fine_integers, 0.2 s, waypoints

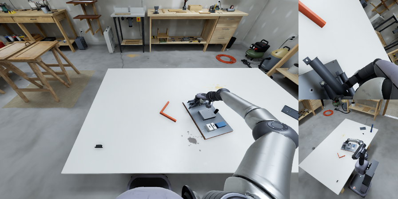R 594 -351 831, 0 -1 -100, 86 51 -1, 3, tips 13 28 105, 13 50 106, 5 37 56, -8 35 50. Base. Head 0 50. Camera 129 -3 1424, 65 0 -76, 0 -100 0
59420,-35093,83099,15490,27302,-133,289,1274,2810,10459,1331,5021,10573,545,3697,5566,-834,3469,4976,0,0,0,-11,8655

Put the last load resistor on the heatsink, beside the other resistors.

59152,-38919,82719,18047,25358,442,0,1403,3480,10288,1422,4368,10381,537,3688,5634,-832,3471,4967,-23,15,0,-4,8655
